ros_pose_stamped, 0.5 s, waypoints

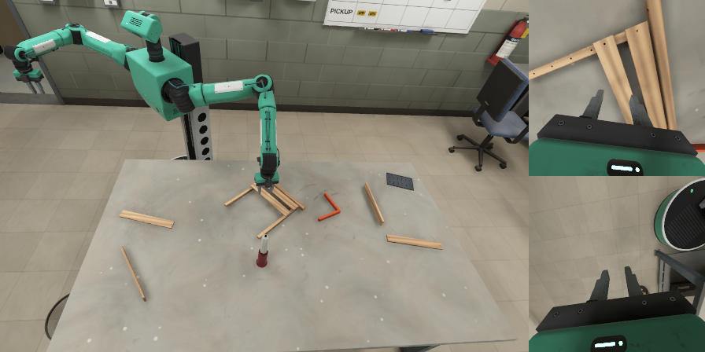R 559 -442 253, -1 0 -100, -78 63 0, 29. L -12 780 66, 0 0 -100, -86 51 0, 49. Base. Camera 672 1361 1127, -52 -45 -73, -71 70 8
right_pose: {position: {x: 0.5593, y: -0.4415, z: 0.2527}, orientation: {x: 0.431, y: -0.902, z: -0.001, w: 0.002}}
right_gripper: {position: 0.0294}
left_pose: {position: {x: -0.0124, y: 0.7799, z: 0.0659}, orientation: {x: 0.494, y: -0.870, z: 0.001, w: 0.001}}
left_gripper: {position: 0.0489}
base: {forward: 0.0000, left: 0.0000, turn_left: 0.000}

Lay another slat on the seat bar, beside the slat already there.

right_pose: {position: {x: 0.5595, y: -0.4414, z: 0.2526}, orientation: {x: 0.431, y: -0.902, z: -0.001, w: 0.002}}
left_pose: {position: {x: 0.0028, y: 0.8000, z: 0.0645}, orientation: {x: 0.170, y: -0.985, z: 0.002, w: 0.003}}
left_gripper: {position: 0.0699}
